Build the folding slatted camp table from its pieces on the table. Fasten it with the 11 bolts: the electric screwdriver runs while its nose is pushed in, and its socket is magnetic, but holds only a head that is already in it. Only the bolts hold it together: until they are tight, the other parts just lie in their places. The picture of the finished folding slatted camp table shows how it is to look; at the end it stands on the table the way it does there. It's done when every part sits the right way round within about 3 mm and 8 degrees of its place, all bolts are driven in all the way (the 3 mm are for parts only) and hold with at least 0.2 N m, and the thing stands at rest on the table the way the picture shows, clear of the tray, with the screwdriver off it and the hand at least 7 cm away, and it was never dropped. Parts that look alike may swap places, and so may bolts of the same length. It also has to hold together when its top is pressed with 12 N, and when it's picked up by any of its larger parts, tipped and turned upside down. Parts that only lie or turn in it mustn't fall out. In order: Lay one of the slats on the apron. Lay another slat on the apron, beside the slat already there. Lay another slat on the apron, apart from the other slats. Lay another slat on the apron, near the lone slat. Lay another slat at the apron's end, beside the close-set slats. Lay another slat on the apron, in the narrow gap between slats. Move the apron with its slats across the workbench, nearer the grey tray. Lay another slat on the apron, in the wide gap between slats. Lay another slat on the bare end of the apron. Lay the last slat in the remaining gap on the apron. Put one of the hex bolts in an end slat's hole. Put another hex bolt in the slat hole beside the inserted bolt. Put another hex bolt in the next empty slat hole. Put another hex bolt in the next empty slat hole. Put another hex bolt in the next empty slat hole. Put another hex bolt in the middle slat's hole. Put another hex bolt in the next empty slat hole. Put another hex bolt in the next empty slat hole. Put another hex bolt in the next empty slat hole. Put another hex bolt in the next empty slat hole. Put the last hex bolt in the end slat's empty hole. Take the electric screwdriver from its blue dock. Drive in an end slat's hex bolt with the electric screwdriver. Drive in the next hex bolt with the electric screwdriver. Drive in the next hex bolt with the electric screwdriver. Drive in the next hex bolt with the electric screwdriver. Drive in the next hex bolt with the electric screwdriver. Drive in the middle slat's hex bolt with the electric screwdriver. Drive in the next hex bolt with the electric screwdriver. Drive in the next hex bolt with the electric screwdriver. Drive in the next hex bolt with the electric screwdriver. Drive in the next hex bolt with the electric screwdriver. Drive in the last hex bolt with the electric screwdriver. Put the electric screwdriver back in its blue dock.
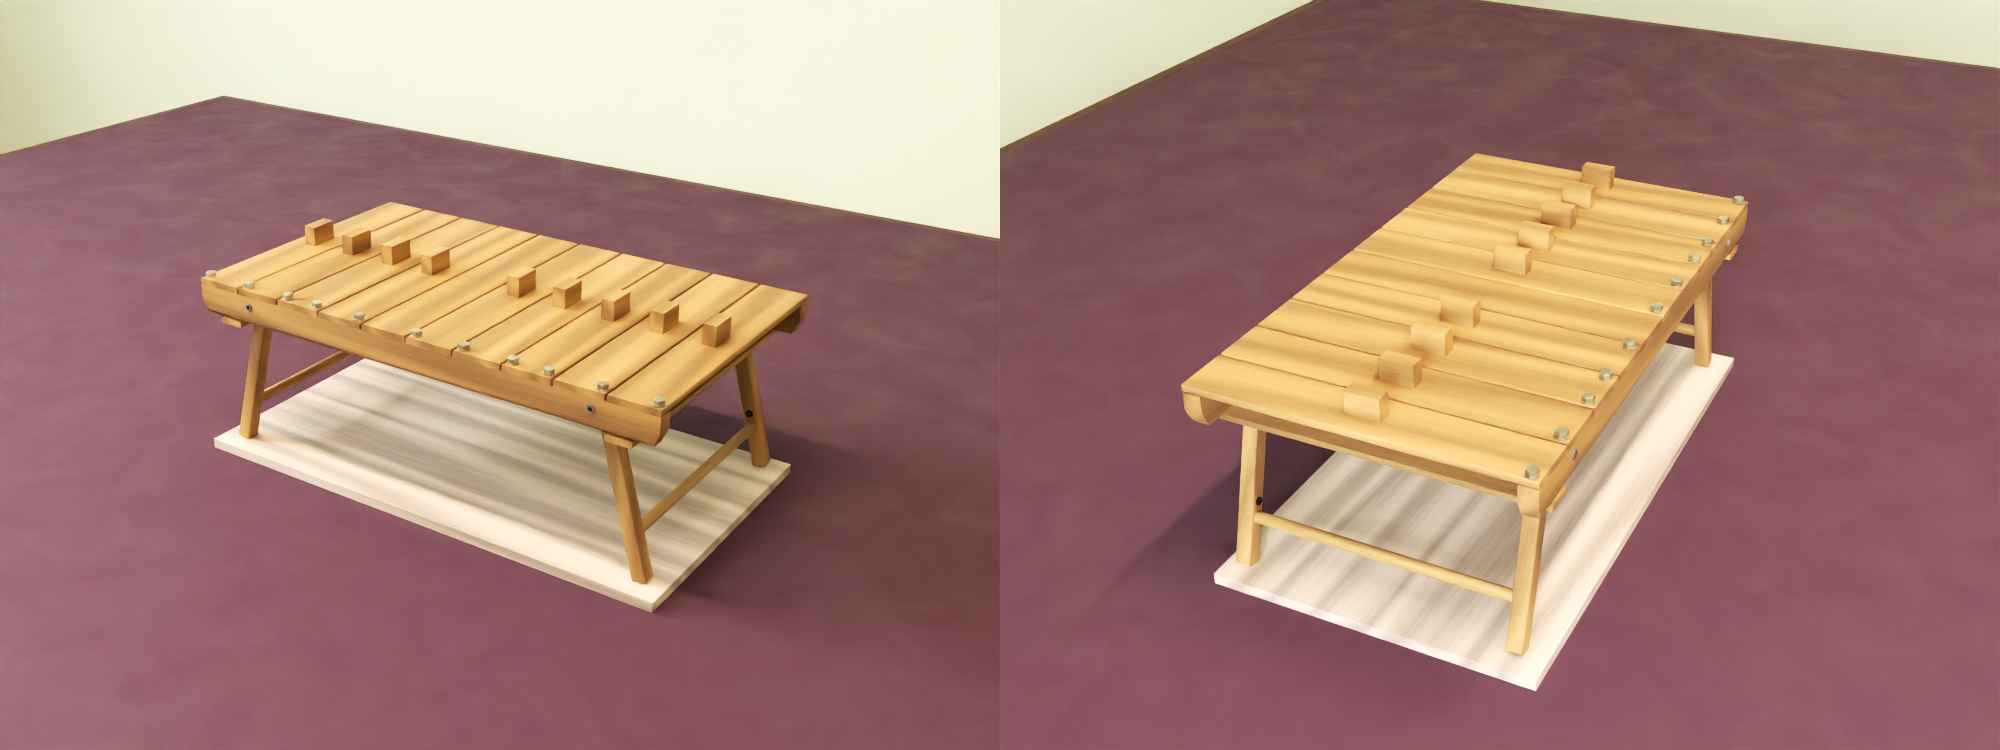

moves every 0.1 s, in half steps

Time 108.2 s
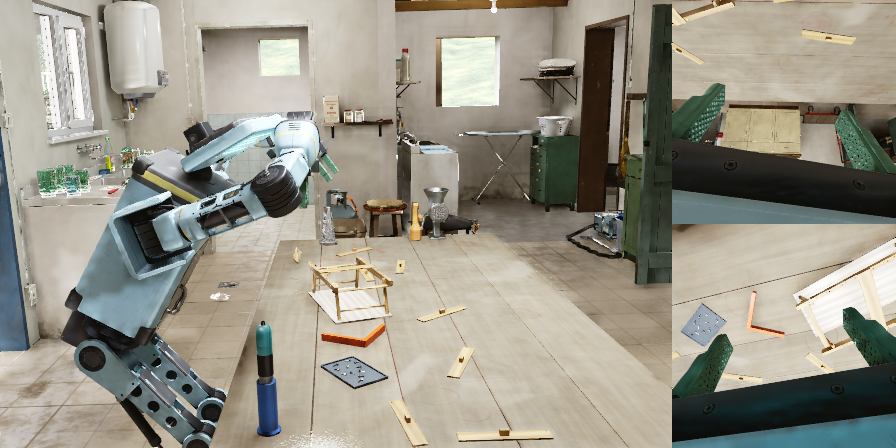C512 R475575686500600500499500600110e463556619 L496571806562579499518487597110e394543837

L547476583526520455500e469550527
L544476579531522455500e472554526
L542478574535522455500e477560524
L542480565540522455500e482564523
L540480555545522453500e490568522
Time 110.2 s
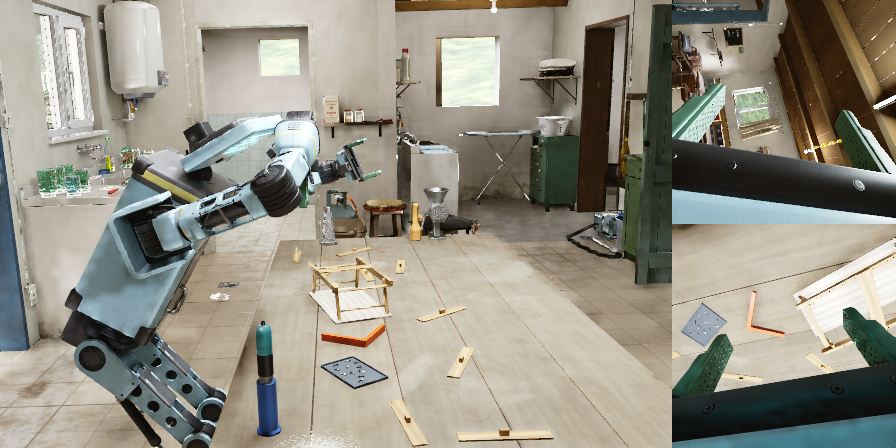C512 R475575686500600500499500600110e463555619 L529557802571470436460408499110e414594842

L513564418547534505500
L512574424549532508500
L510580434551532514500
L506584447553528519500
L502584463553524523500
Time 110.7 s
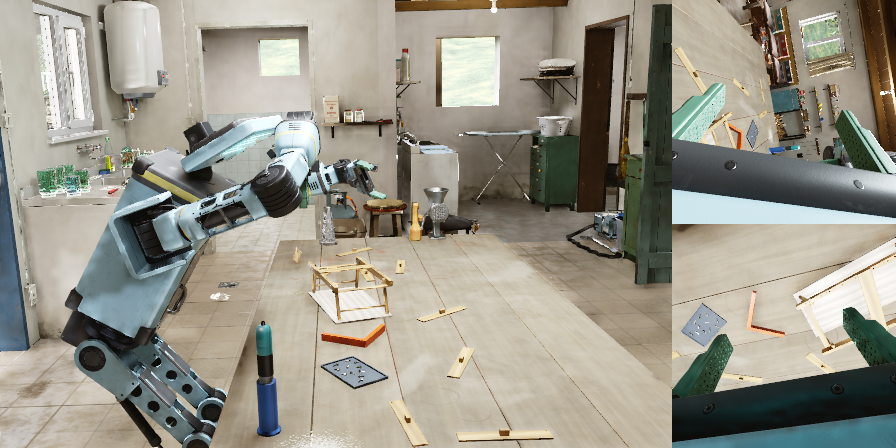C512 R475575686500600500499500600110e463556619 L531578784548514414466412466110e429589836

L501580480554520526500
L498574495556516527500
L495566511554512526500
L494556526553506528500
L491544538551502529500
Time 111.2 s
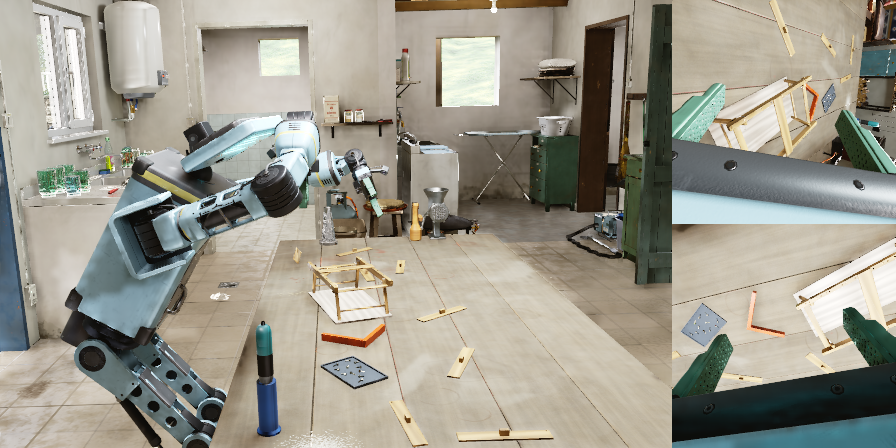C512 R475575686500600500499500600110e463556619 L530597787528566430480433429110e439580828

L489532546549498528500
L486520551548494525500
L486508553546492524500
L485500555542492523500
L483492554537490520500
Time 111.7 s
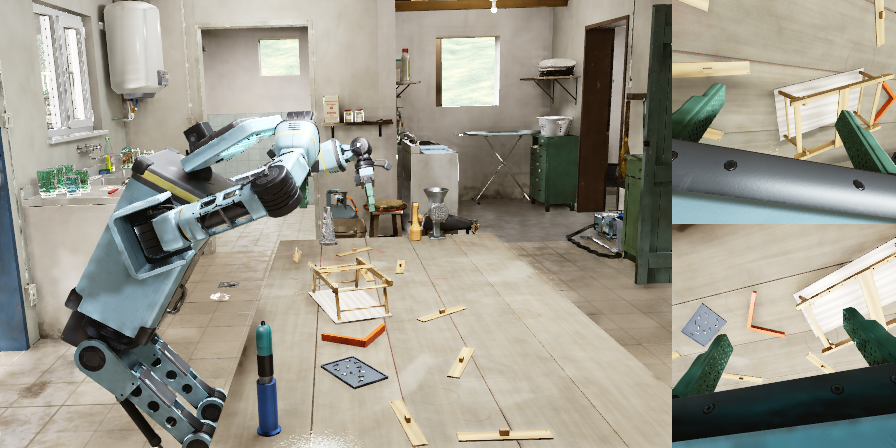C512 R475575686500600500499500600110e463556619 L527600800514592463496463407110e445570822

L482486551533488518500
L482482547532486516500
L483480541527488513500
L485480535522490510500
L488480530520490510500
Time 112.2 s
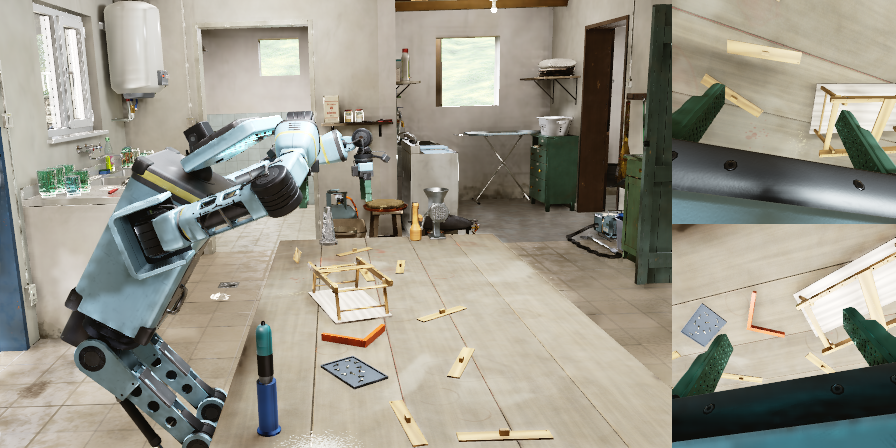C512 R475575686500600500499500600110e463556619 L522595814503600492512492401110e446563818

L490484522516492508500
L491488514511494505500
L493492510507496503500
L497496505
hold
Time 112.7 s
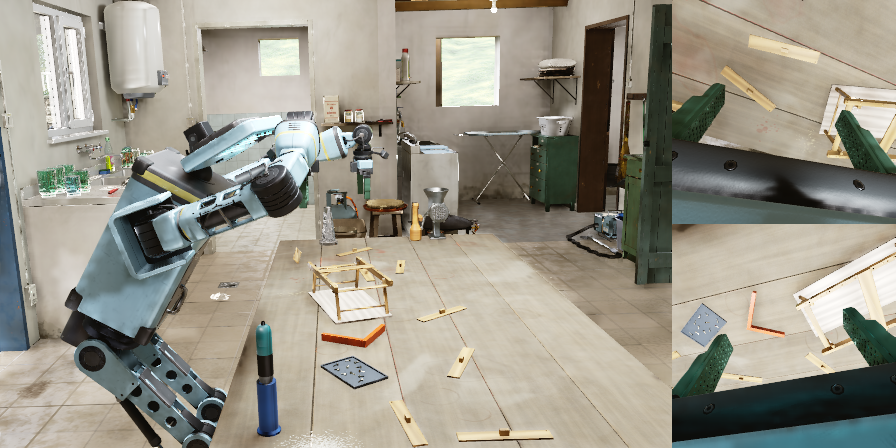C512 R475575686500600500499500600110e463556619 L520592817500600500516500401110e447560816

hold
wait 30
L500504500500500500496
L498516499
L498532499500500500485
L500556500
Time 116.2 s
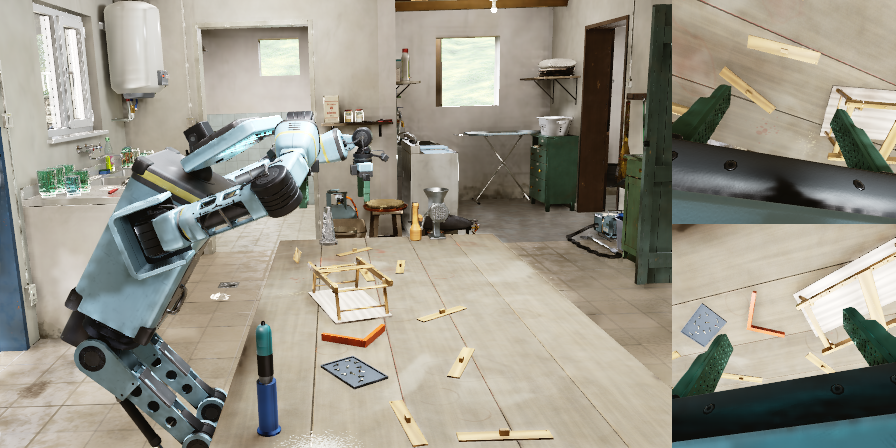C512 R475575686500600500499500600110e463556619 L520596817500600500516500401093e446562818

L500578500500500500486
L498596499
L498602499500500500485
L500602500
L500602500498498499485
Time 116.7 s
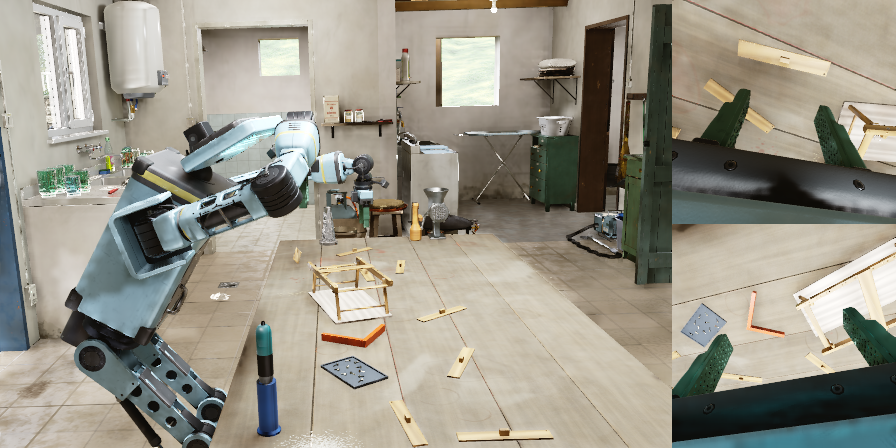C512 R475575686500600500499500600110e463556619 L520621817499600501516501401065e444574823

L503604499
L503602499500500500487
L503594499
L501582498501500498496
L500556500
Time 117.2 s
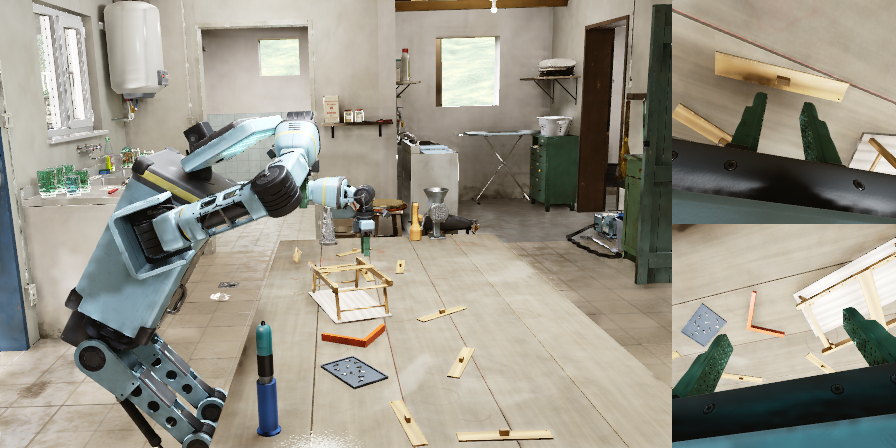C512 R475575686500600500499500600110e463556619 L520648816500600500517500401034e444585824

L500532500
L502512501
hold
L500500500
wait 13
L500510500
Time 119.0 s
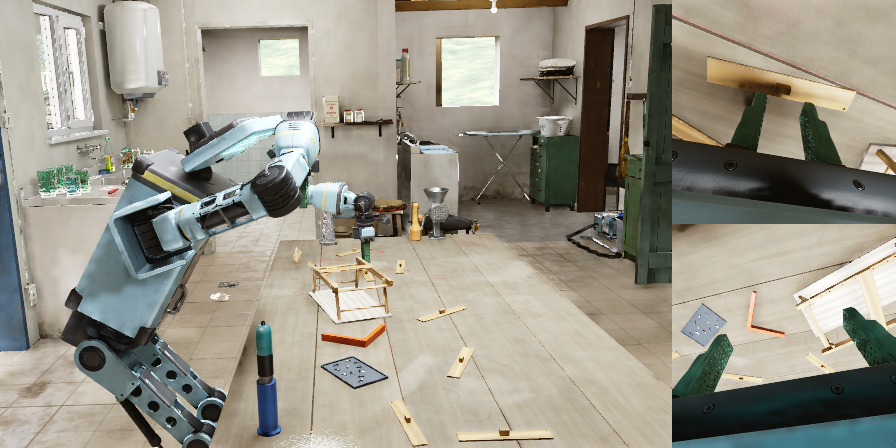C512 R475575686500600500499500600110e463556619 L520652816500600500517500401034e444587823

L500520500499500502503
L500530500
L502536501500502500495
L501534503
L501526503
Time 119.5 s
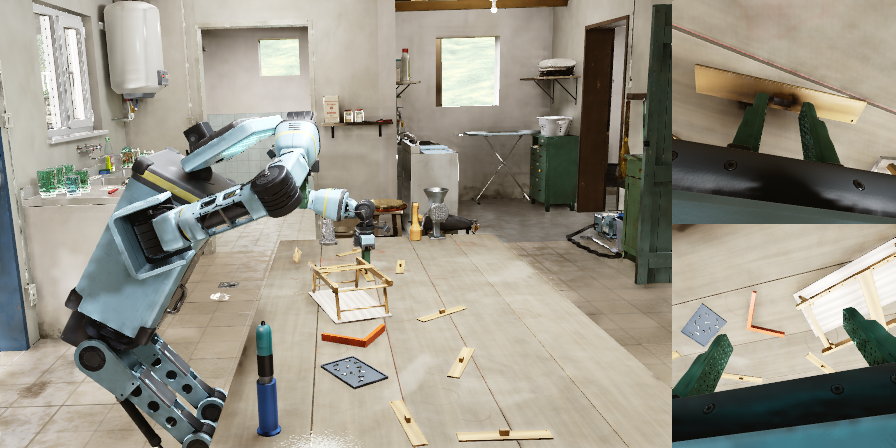C512 R475575686500600500499500600110e463556619 L521660817499600500516500401032e445591822

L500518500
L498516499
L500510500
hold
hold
